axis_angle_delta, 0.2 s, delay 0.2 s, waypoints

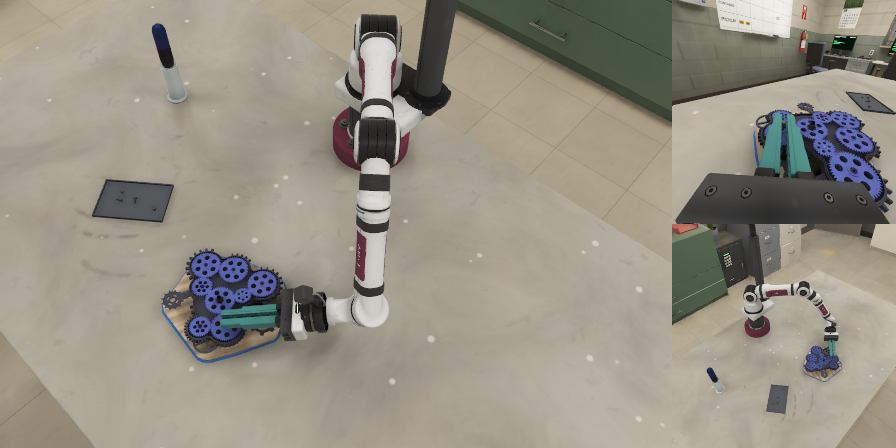R 521 124 64, 67 -73 -18, -74 -68 -1, 6. Camera 731 574 1024, -42 -39 -82, -68 73 0

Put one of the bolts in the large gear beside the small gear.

position: 0.1 0.1 -0.2; rotation: 0.26 0.54 -0.80 0.7; gripper: 0.0
